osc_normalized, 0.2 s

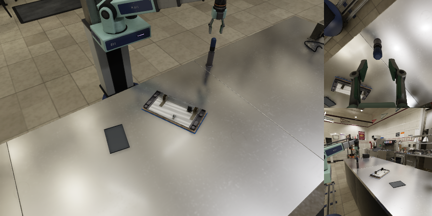R 540 433 1010, 0 2 -100, 56 83 2, 52. Base. Camera 1359 -471 1647, -56 36 -74, 55 84 -1

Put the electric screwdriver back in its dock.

done
